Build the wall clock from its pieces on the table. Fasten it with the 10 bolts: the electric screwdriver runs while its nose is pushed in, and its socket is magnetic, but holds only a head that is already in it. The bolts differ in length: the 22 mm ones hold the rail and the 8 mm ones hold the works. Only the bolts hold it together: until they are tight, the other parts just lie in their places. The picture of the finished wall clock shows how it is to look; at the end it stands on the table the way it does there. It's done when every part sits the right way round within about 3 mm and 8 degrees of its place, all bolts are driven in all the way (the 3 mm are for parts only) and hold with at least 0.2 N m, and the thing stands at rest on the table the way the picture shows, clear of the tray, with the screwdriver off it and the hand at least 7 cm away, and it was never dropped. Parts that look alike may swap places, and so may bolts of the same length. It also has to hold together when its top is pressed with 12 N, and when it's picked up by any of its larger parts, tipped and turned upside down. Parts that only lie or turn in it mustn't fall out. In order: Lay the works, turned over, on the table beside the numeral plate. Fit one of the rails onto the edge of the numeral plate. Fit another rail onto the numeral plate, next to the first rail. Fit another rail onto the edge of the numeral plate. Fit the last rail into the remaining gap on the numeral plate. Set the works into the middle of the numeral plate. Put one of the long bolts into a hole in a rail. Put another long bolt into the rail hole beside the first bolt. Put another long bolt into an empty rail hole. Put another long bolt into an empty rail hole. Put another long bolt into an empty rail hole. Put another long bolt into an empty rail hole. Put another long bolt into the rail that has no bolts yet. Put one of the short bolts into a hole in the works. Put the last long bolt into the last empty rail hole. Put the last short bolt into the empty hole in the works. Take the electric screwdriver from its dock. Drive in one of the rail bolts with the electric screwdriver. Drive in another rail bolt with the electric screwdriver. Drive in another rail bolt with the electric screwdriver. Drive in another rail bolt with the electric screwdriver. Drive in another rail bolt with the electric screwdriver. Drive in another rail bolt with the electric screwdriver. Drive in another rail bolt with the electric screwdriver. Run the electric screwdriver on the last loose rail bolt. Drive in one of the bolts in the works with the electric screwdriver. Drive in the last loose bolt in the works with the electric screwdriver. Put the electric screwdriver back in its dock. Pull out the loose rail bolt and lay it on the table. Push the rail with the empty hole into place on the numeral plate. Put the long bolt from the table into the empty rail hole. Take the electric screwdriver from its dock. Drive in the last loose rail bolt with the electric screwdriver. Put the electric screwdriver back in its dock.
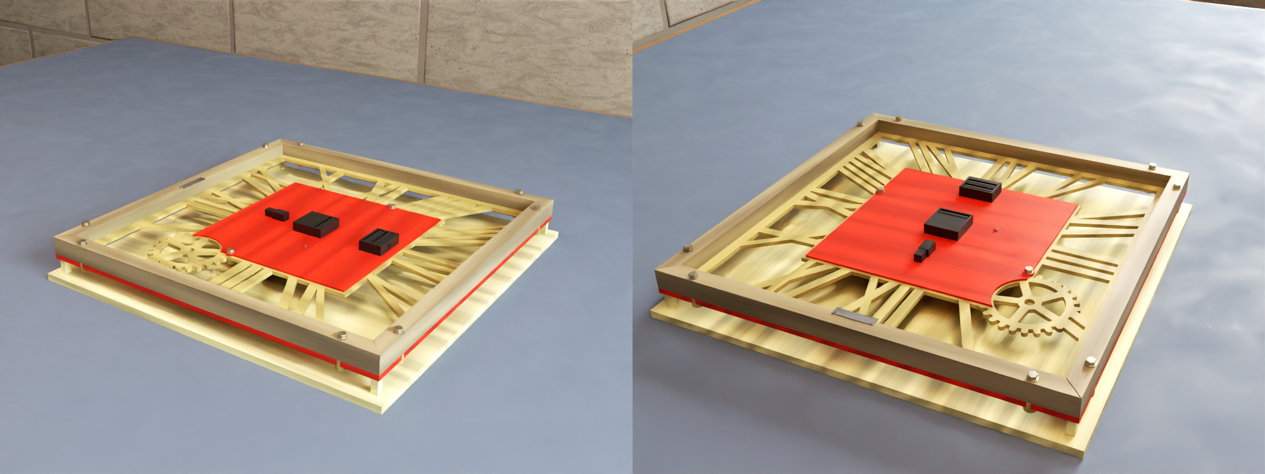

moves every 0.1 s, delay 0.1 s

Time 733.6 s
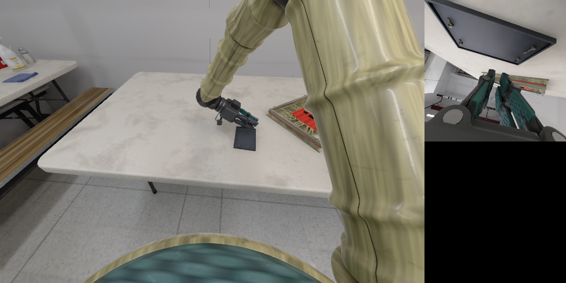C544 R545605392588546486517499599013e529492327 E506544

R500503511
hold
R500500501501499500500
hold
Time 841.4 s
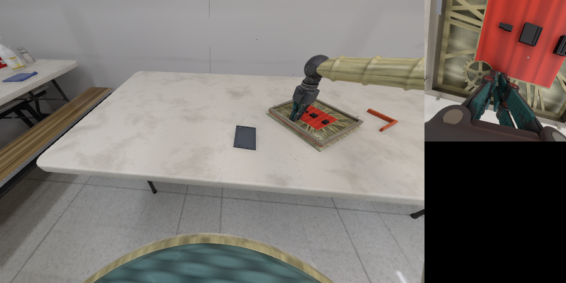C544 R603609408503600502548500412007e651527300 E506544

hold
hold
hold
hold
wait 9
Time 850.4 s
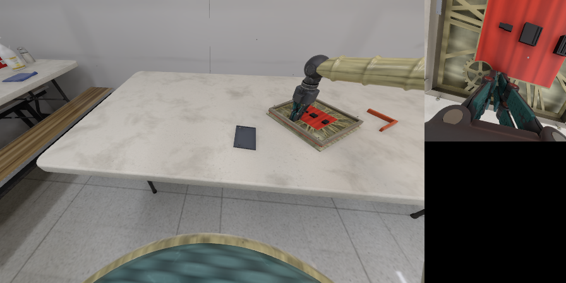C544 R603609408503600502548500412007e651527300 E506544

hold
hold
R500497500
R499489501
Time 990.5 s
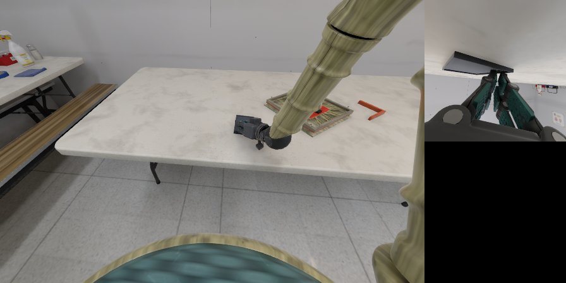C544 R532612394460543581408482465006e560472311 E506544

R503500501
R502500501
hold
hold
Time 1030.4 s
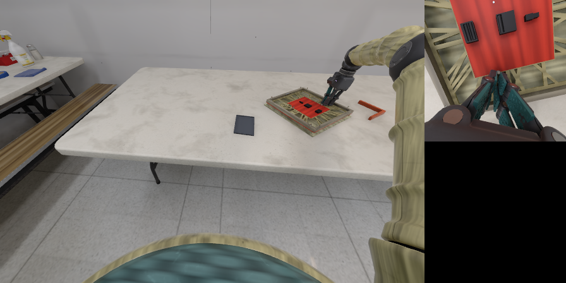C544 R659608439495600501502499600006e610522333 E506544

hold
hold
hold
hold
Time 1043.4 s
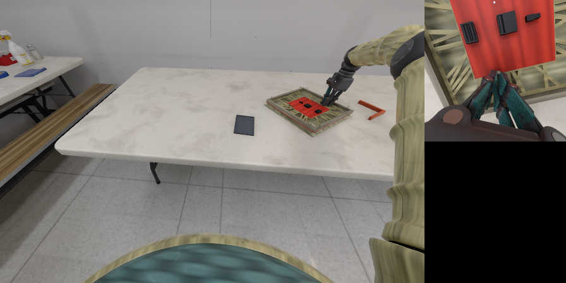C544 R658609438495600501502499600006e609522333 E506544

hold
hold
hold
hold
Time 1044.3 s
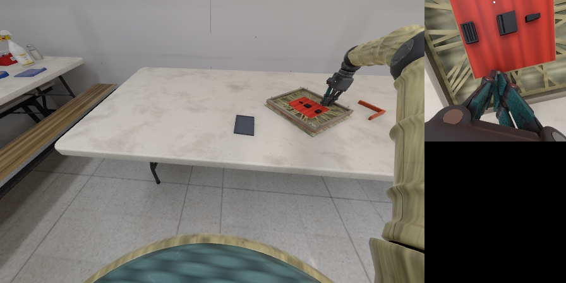C544 R658609438495600501502499600006e609522333 E506544

hold
hold
hold
hold
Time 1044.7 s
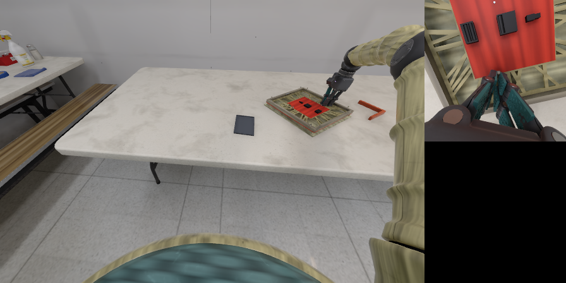C544 R658609438495600501502499600006e609522333 E506544

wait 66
R500500500500500500514
R500500500500500500506
hold
hold
hold
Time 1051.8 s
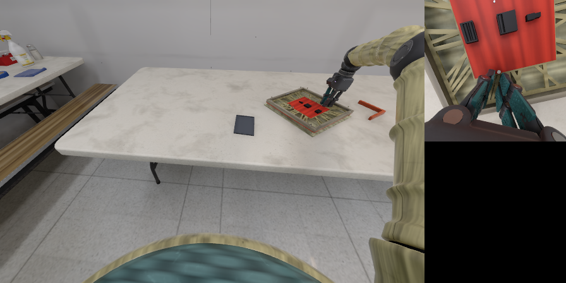C544 R658609438495600501502499600013e610522333 E506544

hold
R499495499
R499485499
R500472500
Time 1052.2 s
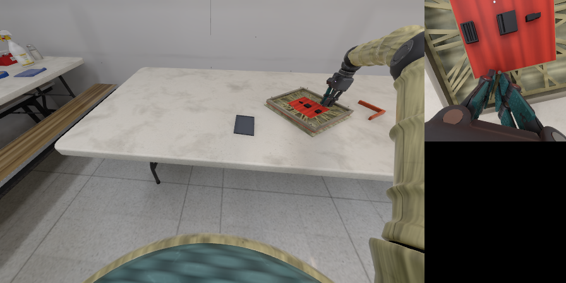C544 R658608438495600501502500600012e609520333 E506544

R501461500
R500453500
R498448501
R497447501
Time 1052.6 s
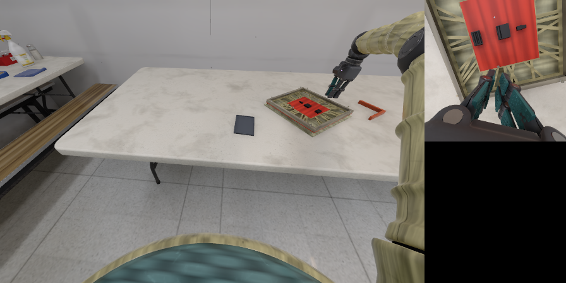C544 R659590438495600501502499600012e608515331 E506544

R498447501
R499449500
R501451500
R501458501
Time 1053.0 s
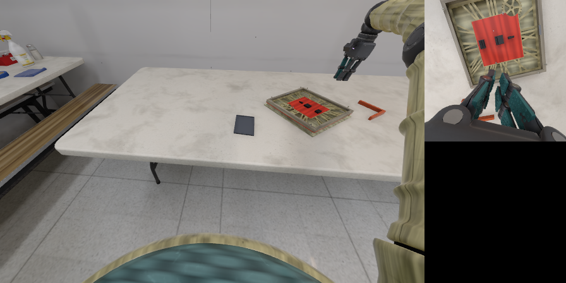C544 R658568439495600501502499600012e607514331 E506544

R501469501
R500482500
R499493500
hold
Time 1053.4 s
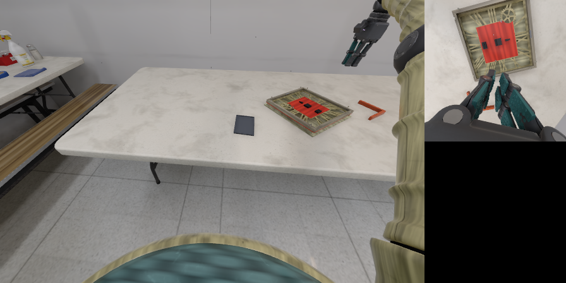C544 R659556439495600501502499600012e608518333 E506544

hold
hold
hold
hold
hold
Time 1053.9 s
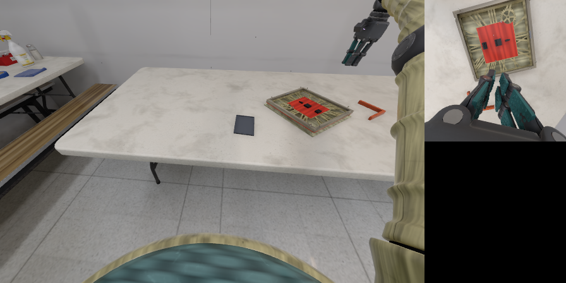C544 R659556439495600501502499600012e608519333 E506544

hold
R501499498 B500500496
R508499493500501500500 B500500488
R519498486500503500500 B500500478
R527499479500504500500 B500500469
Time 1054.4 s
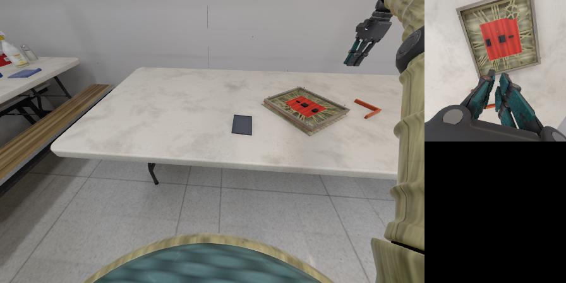C544 R662556436496600500504500600012e610516331 E506544

R530500477500504500500 B500500461
R529499476500504500500 B500500453
R528498476500504500500 B500500445
R527499476500503500500 B500500438
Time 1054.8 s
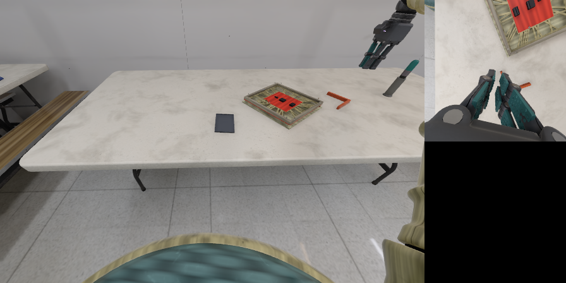C544 R675556426495600500510500599012e615510323 E506544

R525499478501503500500 B500500432
R521499480500503500500 B500500427
R518498482500503500500 B500500423
R515499486 B500500420
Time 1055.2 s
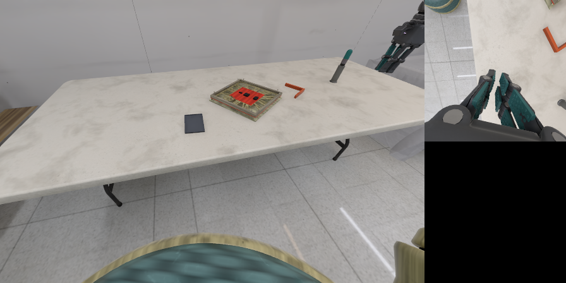C544 R684556417495600501515500599012e620506317 E506544

R511498488500502499500 B500500418
R507498492 B500500417
R503498495 B500500418
R500499499 B500500420
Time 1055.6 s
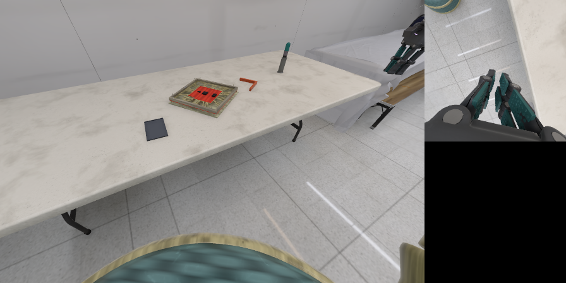C544 R688556413495600501516500599012e622504315 E506544

R496499503 B500500423
R492498506500499500500 B500500426
R488499509 B500500431
R486499511500498500500 B500500437
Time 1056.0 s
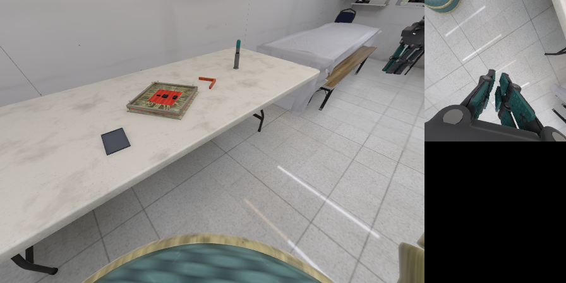C544 R686556416495600501516500599012e620505317 E506544

R482499515 B500500444
R479499518500497499500 B500500451
R476500520500496499500 B500500459
R474499521500496500500 B500500468
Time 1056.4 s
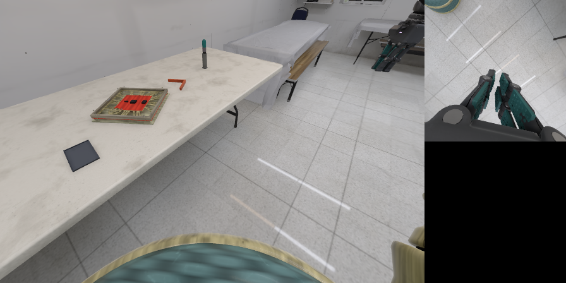C544 R678556423496600501511500599012e616508322 E506544

R471499523500497500500 B500500477
R469500524500497500500 B500500486
R467500525500496500500
R470500522500496500500 B505500499
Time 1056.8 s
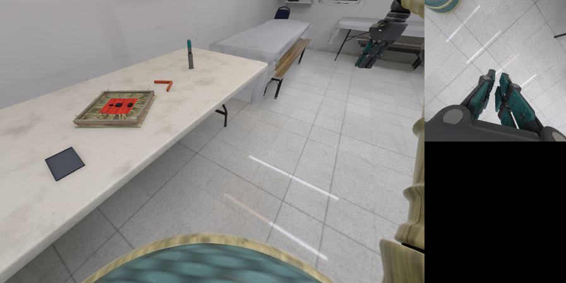C544 R666556434495600501506500600012e611514329 E506544

R476500517500497500500 B512500501
R486501511500498500500 B520500501
R494501505 B527500501
B534500500
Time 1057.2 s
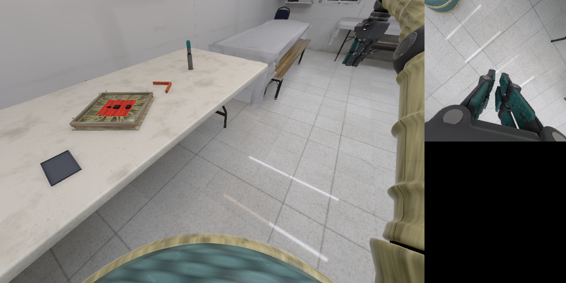C544 R659556439496600501503499600012e607518333 E506544

R499500501 B541500500
B548500500
B553500500
B557500499
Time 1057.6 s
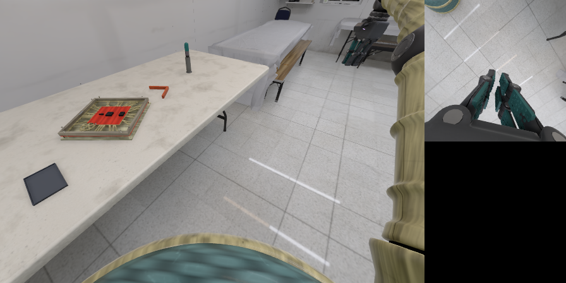C544 R659556439495600501503499600012e607519333 E506544

R500499499 B561500499
R501499499 B565500499
R500500500 B568500500
R499500501 B569500500
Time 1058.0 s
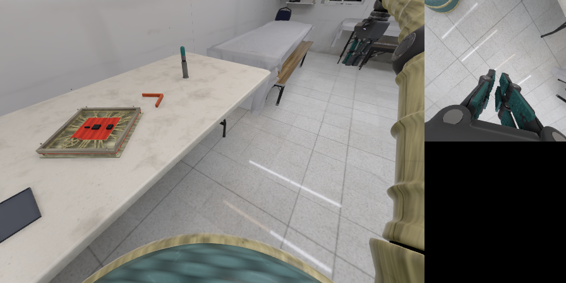C544 R659556439495600501503499600012e608518333 E506544

B569500499
R500499499 B569500499
B569500500
R498500500 B567500500
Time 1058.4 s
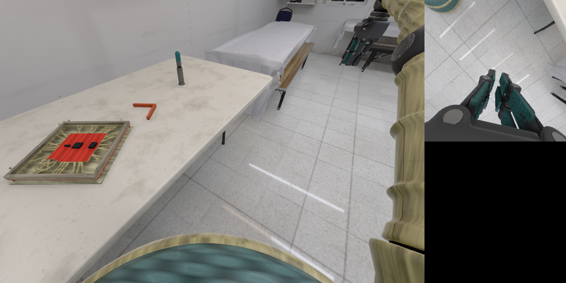C544 R659556439495600501503499600012e608519333 E506544

B563500499
R500498498 B559500499
R500497498 B555500500
R499499500 B550500500
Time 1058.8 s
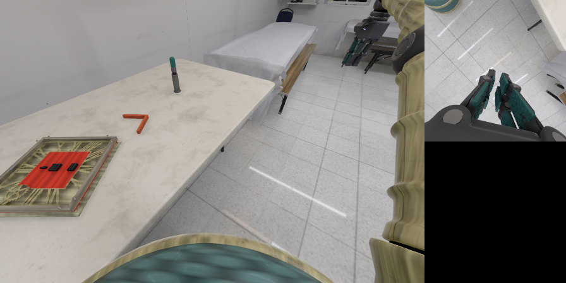C544 R659556439495600501503500600012e607518333 E506544

B544500500
B538500500
B531500500
B523500500
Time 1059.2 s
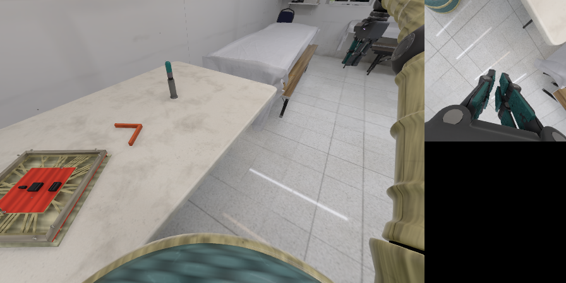C544 R659556439495600500503500600012e607519332 E506544

B516500500
B508500500
B502500502
R493498503500499500500 B500500509
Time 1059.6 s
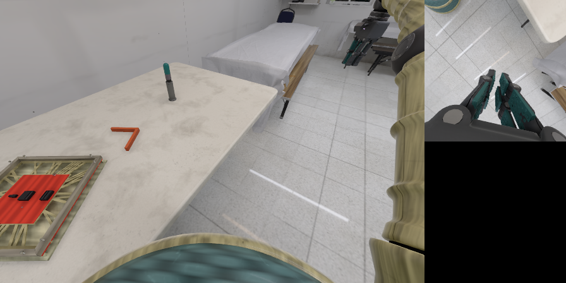C544 R659556439495600500503500600012e607519333 E506544

R483499511500498500500 B500500519
R472502519500497499500 B499500528
R467501520500496499500e488544523 B499500536
R466498515500496500500e490568529 B500500544
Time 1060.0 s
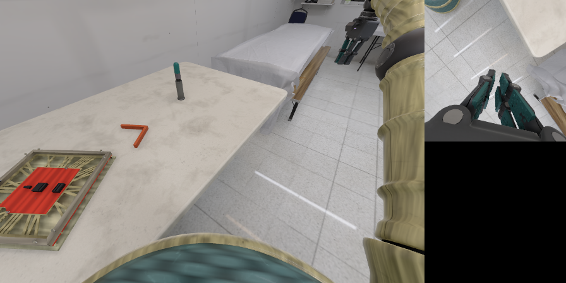C544 R649555446496600501498499600012e604529340 E506544

R359490513481468493500e434535535 B500500552
R471504513499496498500e483487503 B500500560
R495529501494504492500e502512502 B499500566
R497496504503504499500e482463495 B499500572
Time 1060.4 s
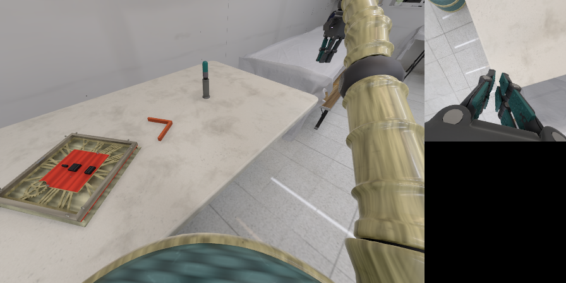C544 R637558449501600495492505600012e600539345 E506544

R481493517507499502500e495499502 B500500577
R468484508504497503500e475465496 B501500578
R474503509502497503500e499521507 B500500580
R476508461500497500500e447371452 B500500583
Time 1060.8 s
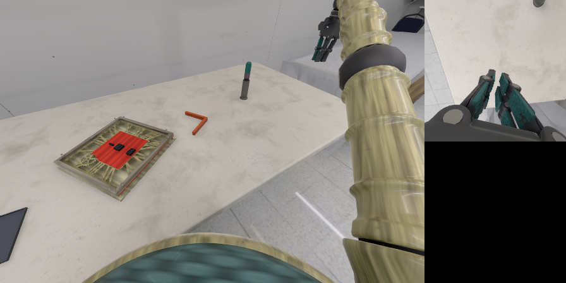C544 R627555455497600500489499599012e594535346 E506544

R496508497499500501500 B499500582
R492497500501499500500e503529508 B500500580
R485506460500499498500e482396450 B500500579
R509504498500501500500 B500500576
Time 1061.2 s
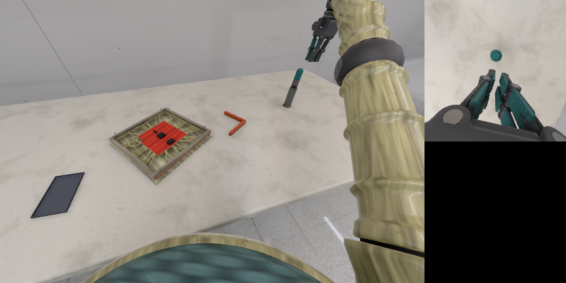C544 R625558454496600499488500599012e593528340 E506544

R513495496502501500500e516551512 B501500571
R522495495501503496500e530562511 B500500566
R335632503463452493500 B500500560
R342623497463453495500e419587537 B500500552
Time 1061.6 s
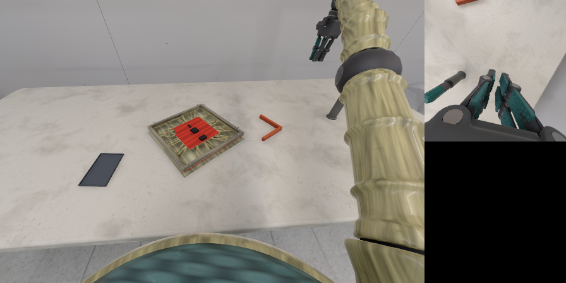C544 R622561455498600495483505598012e590540348 E506544

R507523485488511493500e509516503 B499500544
R632562434480536503500e566501483 B500500535
R688392463528541507500e600438458 B501500528
R670390468532534506500e586447461 B500500520
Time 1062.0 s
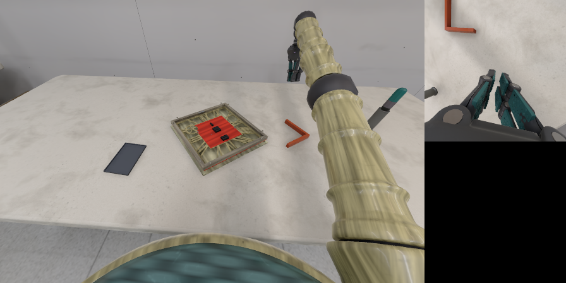C544 R625575449500598480482520596012e594546345 E506544

R604420472523520503500e536423463 B500500510
R557462485513512499500
R547477480507510498500e520429464
R526476475
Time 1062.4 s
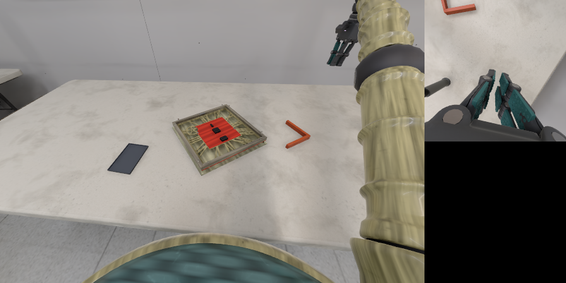C544 R652557442494600499502501600012e598525339 E506544

R515488482e525476478
hold
R517512500500501501500
R509503496
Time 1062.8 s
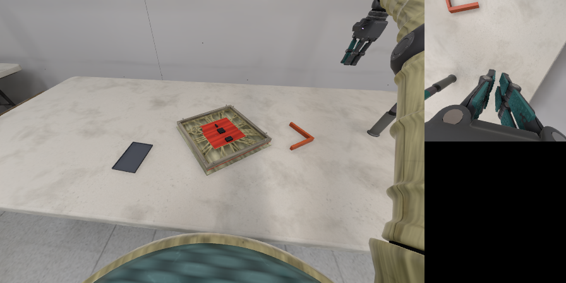C544 R658558439495600500503500600012e606519333 E506544

R497493497
R494496500
R496501502
R505502499
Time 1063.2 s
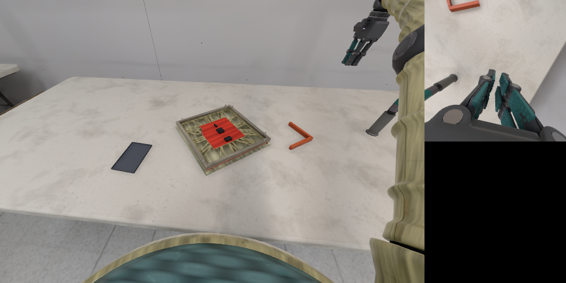C544 R658556439496600500502500600012e608519333 E506544

R506500497
hold
hold
hold
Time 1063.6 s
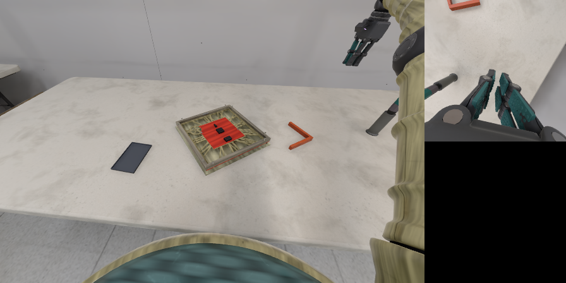C544 R659556438495600501503500600012e608519333 E506544

hold
hold
hold
hold
